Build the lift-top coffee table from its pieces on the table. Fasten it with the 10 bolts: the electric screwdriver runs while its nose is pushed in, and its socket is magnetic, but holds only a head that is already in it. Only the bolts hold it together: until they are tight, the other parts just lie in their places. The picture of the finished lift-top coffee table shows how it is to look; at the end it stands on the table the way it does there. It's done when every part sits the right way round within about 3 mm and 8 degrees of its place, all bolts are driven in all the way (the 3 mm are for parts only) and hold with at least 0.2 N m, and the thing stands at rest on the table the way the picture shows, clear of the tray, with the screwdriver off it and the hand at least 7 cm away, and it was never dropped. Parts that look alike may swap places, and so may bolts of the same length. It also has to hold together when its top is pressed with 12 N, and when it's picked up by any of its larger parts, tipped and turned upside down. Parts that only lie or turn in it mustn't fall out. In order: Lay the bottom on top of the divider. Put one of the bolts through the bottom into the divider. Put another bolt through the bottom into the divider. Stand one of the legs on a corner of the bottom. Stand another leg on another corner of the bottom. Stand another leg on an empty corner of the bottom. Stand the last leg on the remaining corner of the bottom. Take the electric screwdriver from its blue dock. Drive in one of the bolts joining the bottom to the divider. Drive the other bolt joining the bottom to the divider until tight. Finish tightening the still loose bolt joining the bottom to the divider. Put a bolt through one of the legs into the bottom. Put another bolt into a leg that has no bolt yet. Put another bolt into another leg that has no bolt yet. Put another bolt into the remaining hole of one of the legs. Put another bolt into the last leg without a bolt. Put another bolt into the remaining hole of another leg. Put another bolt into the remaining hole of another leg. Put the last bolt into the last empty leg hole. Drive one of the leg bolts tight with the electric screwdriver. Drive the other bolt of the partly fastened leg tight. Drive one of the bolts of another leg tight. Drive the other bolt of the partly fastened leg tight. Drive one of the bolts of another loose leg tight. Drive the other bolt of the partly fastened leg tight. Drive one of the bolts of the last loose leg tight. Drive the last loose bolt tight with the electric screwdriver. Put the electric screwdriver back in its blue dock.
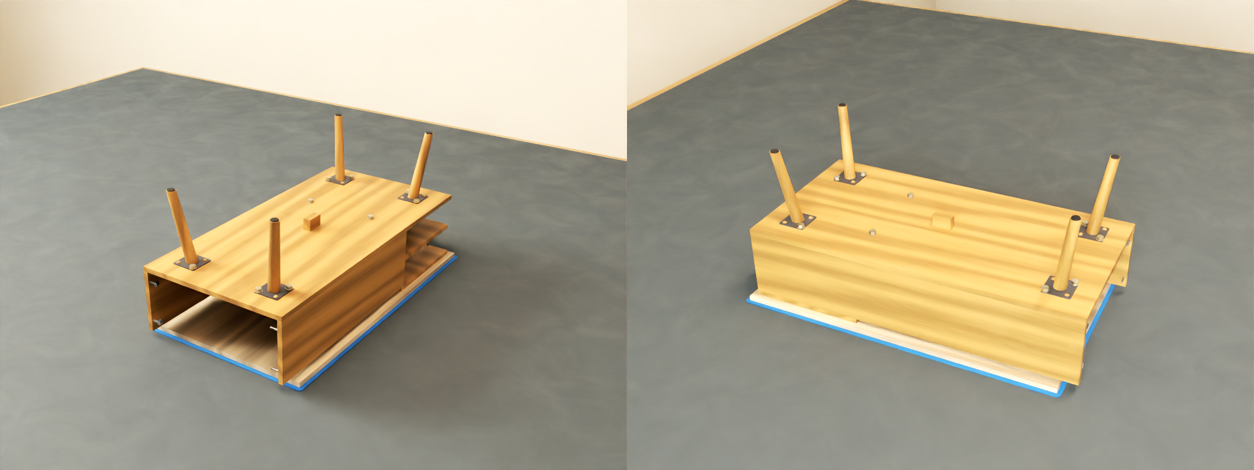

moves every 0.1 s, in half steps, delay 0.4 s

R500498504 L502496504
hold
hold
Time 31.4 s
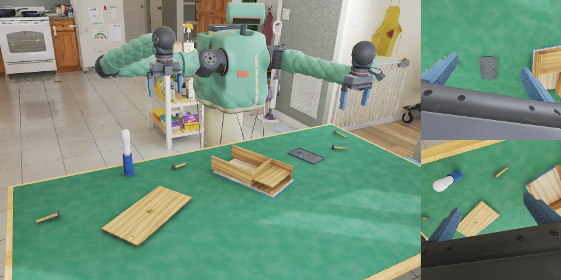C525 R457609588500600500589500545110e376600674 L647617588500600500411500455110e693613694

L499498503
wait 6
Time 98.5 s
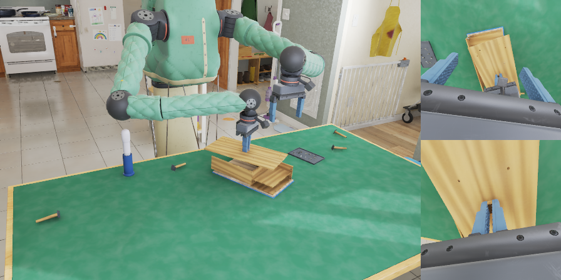C525 R541663573500600501445501417007e415616578 L571617549500600500411500454110e619588663

R501500502500500500500
hold
hold
R498496501
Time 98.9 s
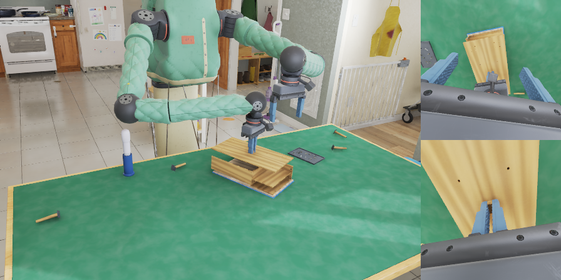C525 R547667577500600500438501422007e420620580 L571617549500600500411500454110e619588663

hold
hold
hold
hold
hold
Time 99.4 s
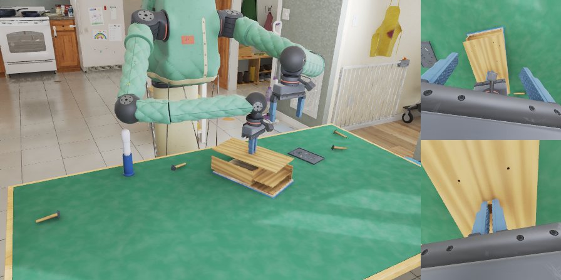C525 R547667577500600501438501422007e420620580 L571617549500600500411500454110e619588663

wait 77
R499498503
R498504501
R499512498
R499518498
R500520500
R500518500
R500514500
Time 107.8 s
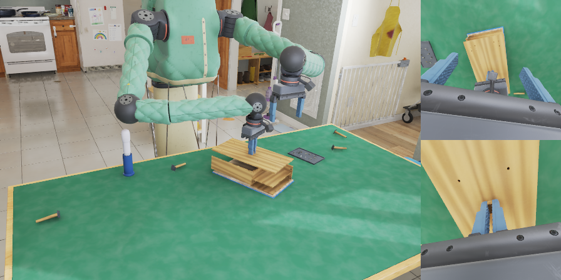C525 R547668577500600500438501422007e420620580 L571617549500600500411500454110e619588663

R500508500
R501504502
R499502503
hold
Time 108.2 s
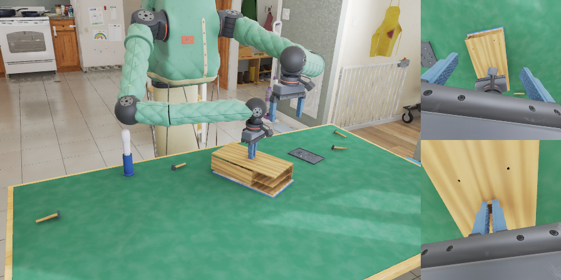C525 R547674576500600501438501422007e420622581 L571617549500600500411500454110e619588663

hold
hold
hold
hold
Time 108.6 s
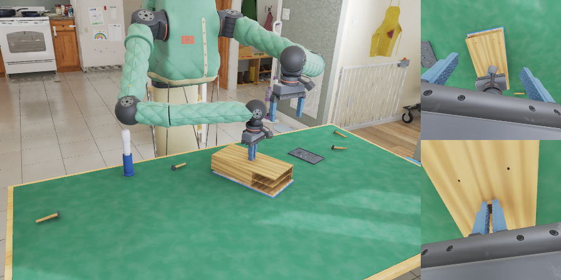C525 R547675577500600500438501422007e420622581 L571617549500600500411500454110e619588663

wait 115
R498498501500502500517
hold
hold
hold
R498496501
R498490501
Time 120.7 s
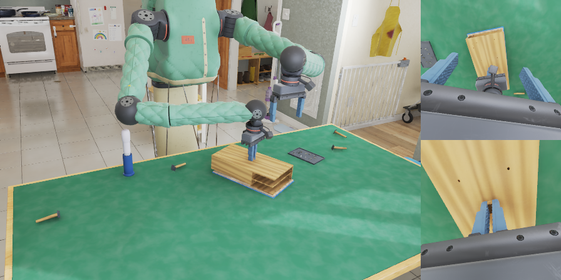C525 R547675576500600500437501422009e420622581 L571617549500600500411500454110e619588663

R498480501
R496466500 L500494504499502498500
R487456500 L503494512498508496495
R474454501 L510496517497520493500
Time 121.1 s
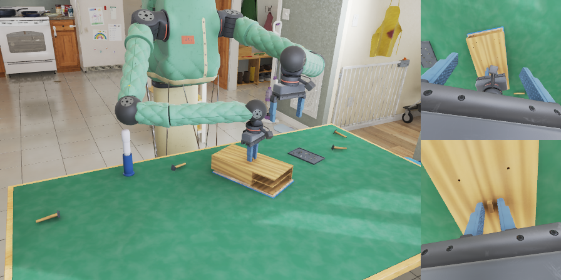C525 R547674576500600501437501422024e420622581 L571617549500600500411500454110e619589663

R457454498 L517504527494534487487
R439454494 L531516541491550482500
R424456490 L540528552493562477489
R412458487 L549542561495570471500e551494560
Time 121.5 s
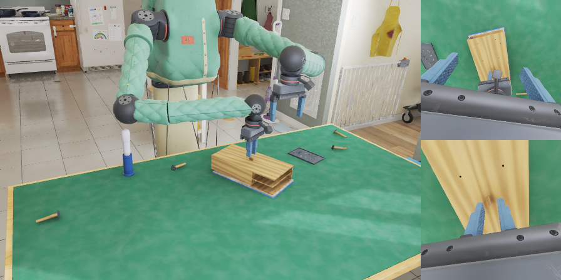C525 R544667576500600500437501422024e418619580 L572617550502600499408502460105e620588665

R405462486 L554550565495572467490
R397464485 L560556569499572465500
R395464484 L558556570502570463491
R391468486 L553560570506566462500e541492571
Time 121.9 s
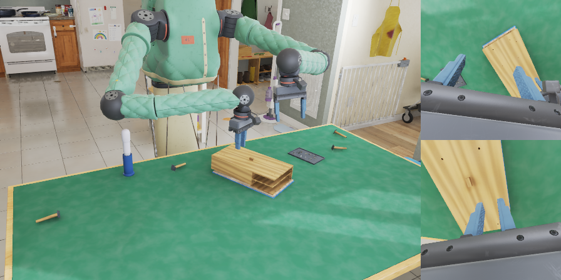C525 R531659574501600500437501422024e407616578 L579622559515599491401514495086e627587673

R387470486 L552564571508564461491
R385472487 L549562565510558462500
R382474486 L550568567512556461491
R382472486 L552566566515554457500
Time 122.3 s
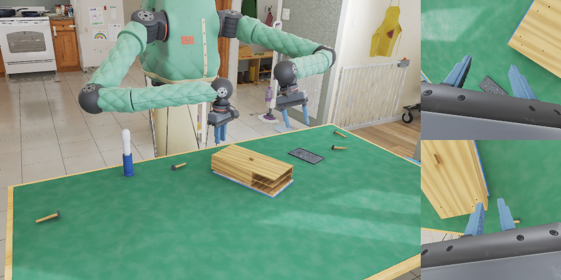C525 R509651570501600500437501422024e387610579 L591634573532592478419539544067e640585690

R390478488 L553562568515552457491e522490550
R391480486 L553562572519550456500
R396482486 L553562572520548455491
R406480485 L547562566522546454500
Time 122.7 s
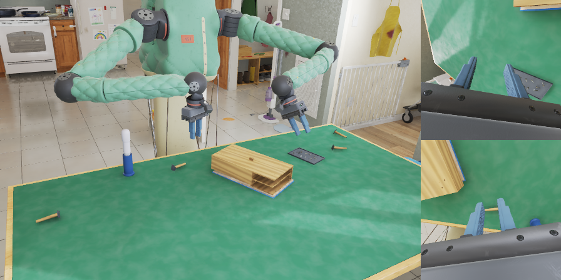C525 R485646567501600500437501422024e362602585 L601648587546583468459552575049e647583705

R411482485 L550568567525544450491
R419486488 L547568566526542448500e506500517
R435490494 L543566562525538450493
R451492495 L538564555524534453500
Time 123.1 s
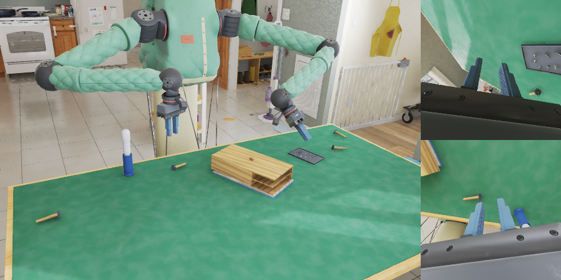C525 R462642564501600500437501422024e342593593 L612662601558570459506546589031e652581717

R471494499 L531558545521526461497
R485498501 L524550535516518473500
R495498503 L517538525509510482500
L510522515505504491500e494508487
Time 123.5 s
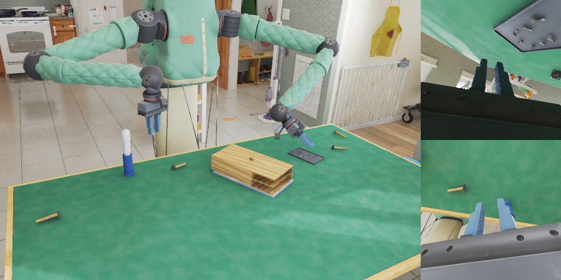C525 R447640561501600500437501422024e328585602 L621676614568555452546519587015e654581723

L504510509
L502502504
hold
hold
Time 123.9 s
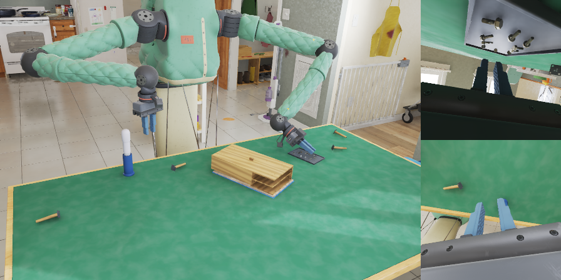C525 R443640560501600500437501422024e324583604 L625686620572547449558500582012e654584724

R501496502
hold
hold
hold
hold
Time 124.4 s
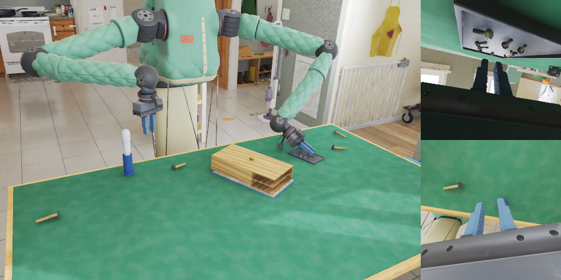C525 R443640561500600500437501422024e324582604 L626687621572547449558499582012e653584724

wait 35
L501498502
L503500501
L506504499
L508506498
L508508498498500501500
L508510498
L506508499
L503506501
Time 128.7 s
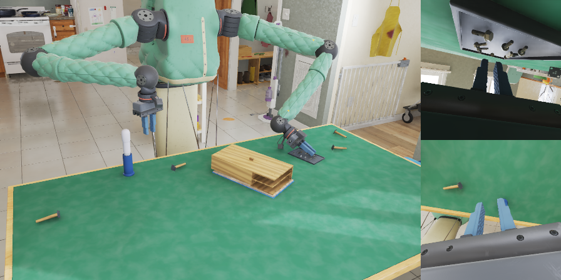C525 R443640560500600500437501422024e324582604 L627688620572547449558499582012e653584723

L500504504
L500504504
hold
hold
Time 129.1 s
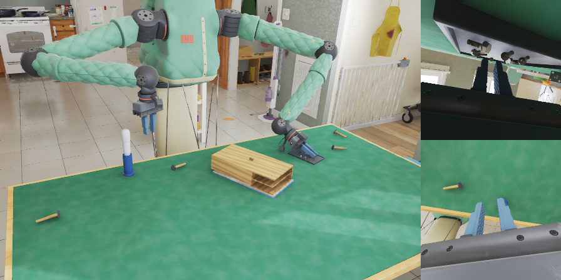C525 R443640560500600500437501422024e324582604 L628690620572547449558500582012e653585723

L501498502500500500488
hold
hold
hold
hold
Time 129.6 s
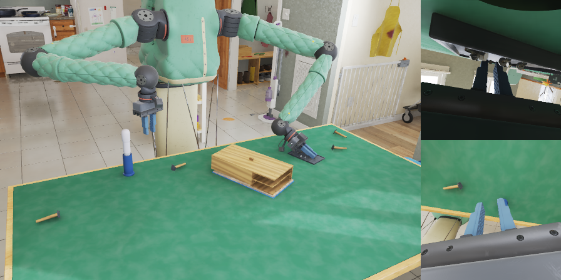C525 R443640560500600500437501422024e324582604 L628691620572547449558500582012e653586723

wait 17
L499496503
L499490503
L498482501501500502500
L494472496504500505500
L486464489508500512500
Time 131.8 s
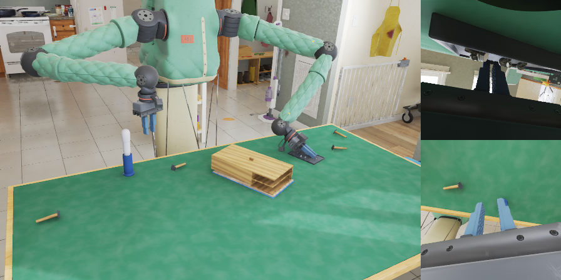C525 R443640560500600500437501422024e324582604 L628691620572547449558500582006e653586723

L477460480513500518500e503466483
L464458471519498526500
L449460458525498533500
L437464448528498535500
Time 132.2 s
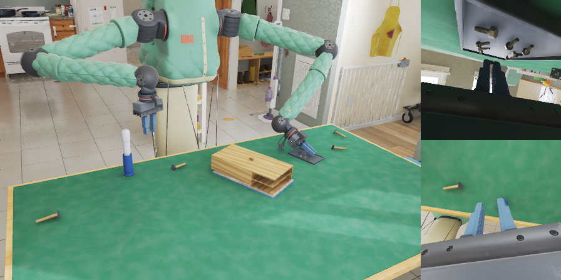C525 R443640560500600500437501422024e324582604 L627687619571550450558500582006e653584724

L427466440530498539500e482468426
Re509506491 L421468436530498539500
L419472433529498537500
L419472433527498538500
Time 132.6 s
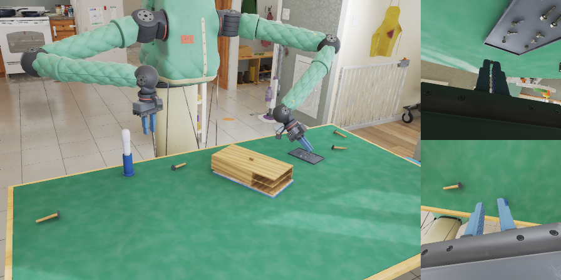C525 R443640560500600500437501422024e324582604 L616679610557572461557499582006e653575717

L418476435527498538500
L418478435527500538500
L415482434526500536500e449512412
L416484436525498534500
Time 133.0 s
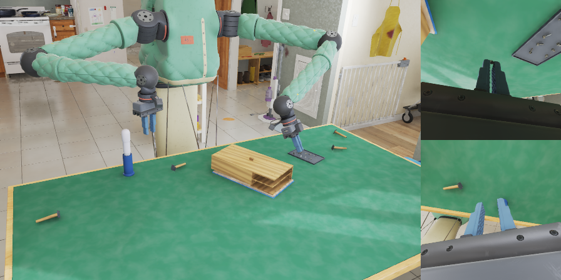C525 R443640560500600501437501422024e324582604 L599673595535591480556497583006e648570701

L413484433527498534500
L412490436528498535500
L413492440525498533500e425542414
L418494444521498530500
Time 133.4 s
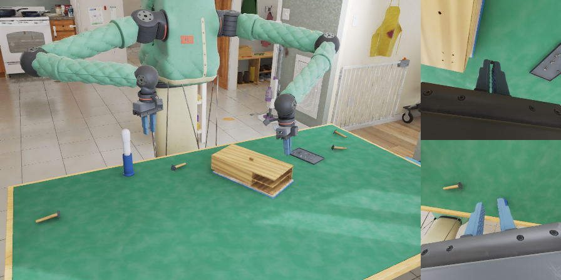C525 R443639560500600500437501422024e324581604 L582669581510599499557496582006e639571684

L432498455515498522500
L443502465510500515500
L462506481505500506500e453522458
L474506488502500504500
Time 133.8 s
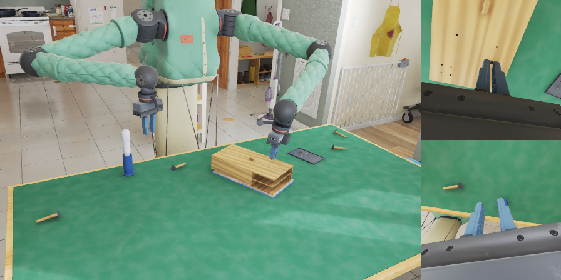C525 R443640560500600501437501422024e324581604 L563668567486598517557493582006e625579668

L484504494
L493502499
L498500501
hold
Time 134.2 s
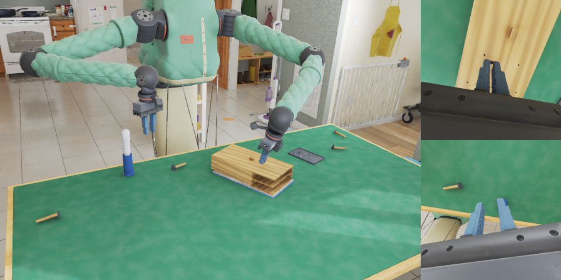C525 R443640560500600500437501422024e324581604 L554669561479595523557493582006e619583661

hold
hold
hold
hold
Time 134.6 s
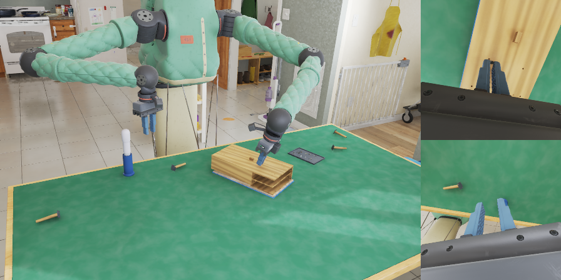C525 R443640560500600500437501422024e324582604 L553670560479595523557493582006e617584660

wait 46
L500502504
L498506505
L497506504
L497504504
L497502504
L496502502
L500500500
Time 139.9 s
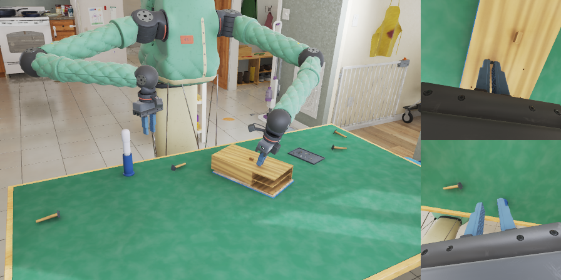C525 R443640560500600500437501422024e324582604 L553671561479595523557493582006e617584660

hold
L504500503
L504500503
hold
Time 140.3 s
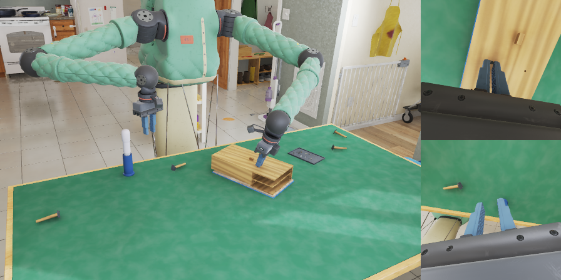C525 R443640560500600500437501422024e324582604 L552672561479595523557493582006e616585659

L503496505
L500496504
hold
L498498501
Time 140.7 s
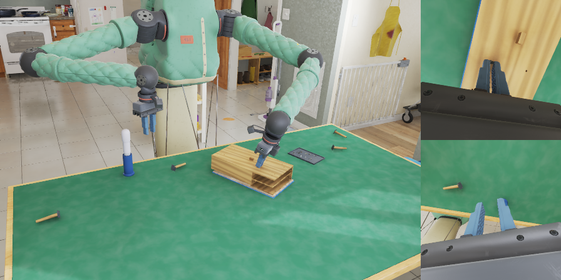C525 R443640560500600501437501422024e324582604 L552673560479595523557494582006e616585660

hold
hold
L501498502
hold
